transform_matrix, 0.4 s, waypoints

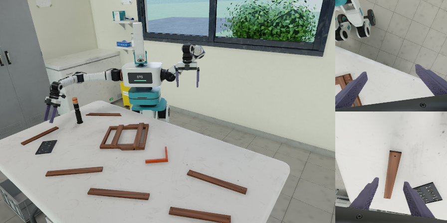R 577 -604 90, 45 -23 -87, 45 89 0, 66. L 382 406 296, 0 -1 -100, 0 100 -1, 128. Base. Camera 1988 509 875, -89 -14 -44, -14 99 -4
right matrix: -0.772 0.453 0.447 0.577 0.393 0.892 -0.226 -0.604 -0.500 0.001 -0.866 0.090; gripper: 0.066
left matrix: -1.000 0.000 -0.002 0.382 0.000 1.000 -0.006 0.406 0.002 -0.006 -1.000 0.296; gripper: 0.128
base: 0.000 0.000 0.000

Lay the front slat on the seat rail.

right matrix: -0.777 0.452 0.439 0.611 0.392 0.892 -0.226 -0.619 -0.494 -0.004 -0.870 0.019; gripper: 0.058
left matrix: -1.000 0.001 -0.002 0.382 0.001 1.000 -0.006 0.406 0.002 -0.006 -1.000 0.296
